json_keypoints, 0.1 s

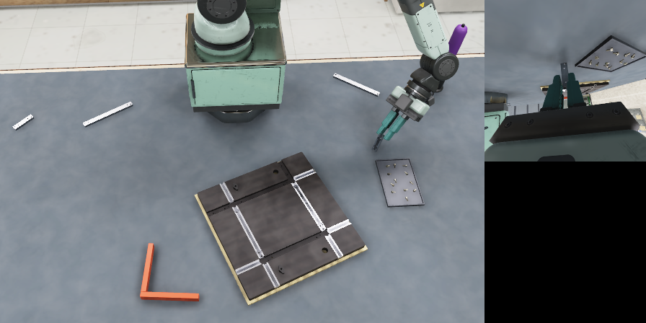R 200 400 58, 42 -54 -73, 79 61 0, 13. Camera 1001 -31 1071, -58 3 -81, 5 100 0
{"arm": {"points": [149.7, 464.9, 145.9, 186.2, 389.8, 58.1, 212.8, 410.2, 58.2]}}

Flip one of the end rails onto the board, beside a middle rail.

{"arm": {"points": [140.1, 478.7, 132.1, 176.3, 406.1, 42.4, 200.6, 424.7, 42.4]}}
